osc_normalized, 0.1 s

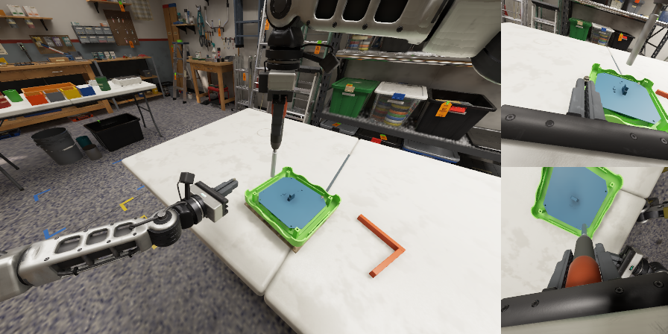R 492 -110 307, 0 0 -100, -96 26 0, 35. L 493 6 128, 70 -70 -13, -70 -71 0, 3. Base. Head -6 38. Camera 126 -9 477, 78 -8 -62, -10 -99 0

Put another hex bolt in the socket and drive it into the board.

[0.008, 0.128, 0.049, 0.000, 0.000, 0.000, 0.99, -0.001, 0.003, 0.001, 0.000, 0.000, 0.000, 0.90, 0.000, 0.000, 0.000, 0.000, 0.000]
